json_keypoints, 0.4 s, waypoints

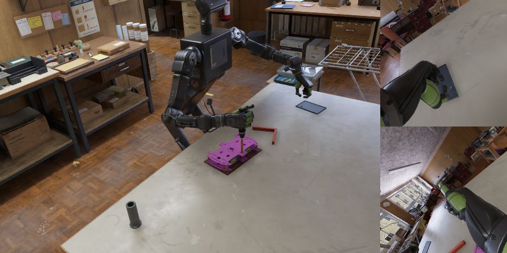R 509 -317 1016, 25 97 2, 96 -26 8, 0, tips 66 95 80, 22 42 74, 5 40 73, -12 38 72, -28 41 73. L 505 262 823, -2 -20 -98, -99 13 0, 4, tips 18 -33 106, 18 -61 107, 7 -43 74, -10 -40 66, -21 -39 60. Base. Camera 1198 -1470 1759, -59 62 -52, 76 64 -9
{"right": {"points": [478.9, -433.3, 1013.3, 499.7, -314.7, 1015.4, 519.0, -319.8, 1016.9], "thumb": [65.7, 95.1, 79.8], "index": [22.2, 41.9, 73.6], "middle": [5.2, 40.2, 73.2], "ring": [-11.8, 38.1, 72.0], "little": [-28.0, 40.9, 72.9]}, "left": {"points": [508.0, 286.0, 940.2, 493.5, 263.6, 822.6, 517.4, 260.4, 822.7], "thumb": [17.8, -32.9, 106.0], "index": [18.3, -61.1, 107.4], "middle": [6.5, -43.1, 73.9], "ring": [-9.7, -40.5, 65.8], "little": [-21.0, -38.9, 59.9]}, "base": [0.0, 0.0, 0.000]}

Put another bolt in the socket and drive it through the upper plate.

{"right": {"points": [479.2, -433.9, 1006.5, 500.0, -315.3, 1010.6, 520.1, -320.7, 1012.2], "thumb": [64.9, 95.5, 79.3], "index": [21.6, 43.1, 69.9], "middle": [5.3, 41.5, 68.5], "ring": [-12.0, 39.0, 68.2], "little": [-28.4, 41.5, 72.2]}, "left": {"points": [506.2, 285.8, 895.0, 492.7, 261.4, 777.7, 517.0, 260.3, 777.6], "thumb": [17.9, -33.1, 106.4], "index": [18.4, -60.8, 107.5], "middle": [6.5, -43.2, 74.1], "little": [-20.8, -38.8, 60.0]}, "base": [0.0, -0.3, 0.000]}
